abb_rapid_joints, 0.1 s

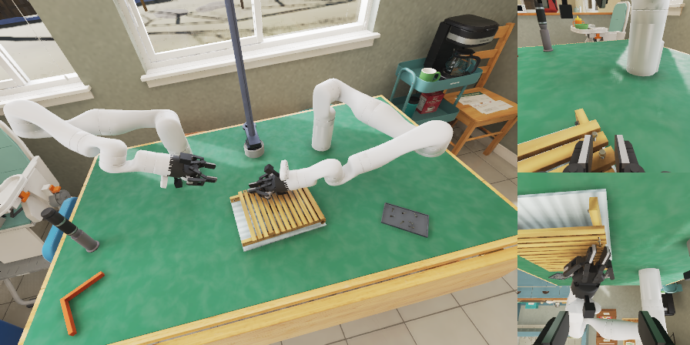R joints -81 70 -86 140 -161 -32 -106, 277 -199 190, 1 87 -50, -100 1 0, 62. L joints -25 92 -65 121 12 11 97, 291 -52 69, -33 -88 -34, -94 35 0, 21. Camera 908 -95 795, -69 8 -72, 21 97 -10
T_ROB_R: MoveAbsJ [-80.7,70.2,-85.9,140.4,-160.8,-31.6,-106.0], vmax, fine, tool0;
T_ROB_R: g_MoveTo 62.4;
T_ROB_L: MoveAbsJ [-24.7,92.0,-64.7,120.6,12.1,10.5,97.2], vmax, fine, tool0;
T_ROB_L: g_MoveTo 20.6;

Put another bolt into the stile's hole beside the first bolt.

T_ROB_L: g_MoveTo 21.0;
